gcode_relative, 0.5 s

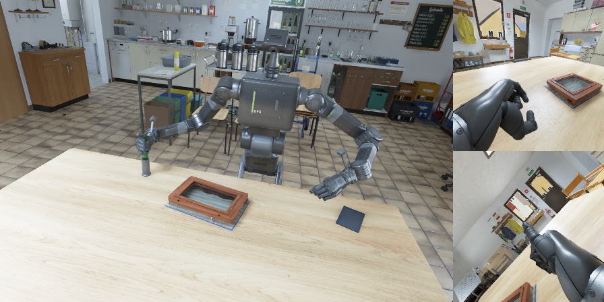R 336 -499 185, 61 79 3, 78 -61 14, 0, tips 65 95 79, 22 36 64, 5 32 60, -12 30 59, -28 35 69. L 393 251 142, -9 -70 -71, -90 35 -24, 9, tips 18 -30 106, 18 -64 108, 6 -43 74, -10 -41 66, -21 -39 59. Base. Camera 1392 79 779, -87 -17 -45, -23 97 7

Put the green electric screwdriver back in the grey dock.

T1 G91 G1 X0.0 Y-0.5 Z-0.8
T1 M100 (index) -0.1 21.1 23.7
T1 M100 (middle) -0.4 22.5 28.6
T1 M100 (ring) -0.4 22.6 26.1
T1 M100 (little) -2.1 14.7 6.4
T2 G91 G1 X0.1 Y0.1 Z-0.1 A0.0 B0.0 C0.0 S9.3
